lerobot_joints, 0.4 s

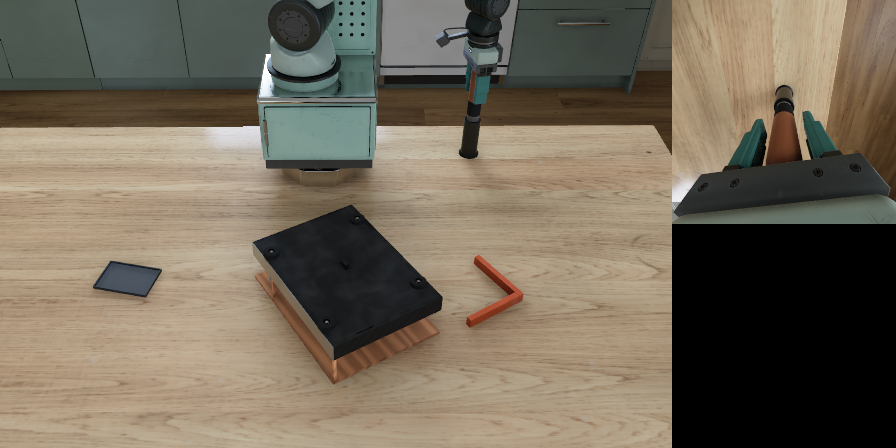R joints -74 35 27 123 -33 29 26, -44 363 172, 1 0 -100, -99 -17 -1, 52. Camera 1460 63 1033, -77 -1 -64, -1 100 -1
{"j1.pos": -74.3, "j2.pos": 34.6, "j3.pos": 27.0, "j4.pos": 123.1, "j5.pos": -32.6, "j6.pos": 29.5, "j7.pos": 26.4, "grip.pos": 55}

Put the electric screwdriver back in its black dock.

{"j1.pos": -69.8, "j2.pos": 28.6, "j3.pos": 32.6, "j4.pos": 122.6, "j5.pos": -26.9, "j6.pos": 36.0, "j7.pos": 21.7, "grip.pos": 55}
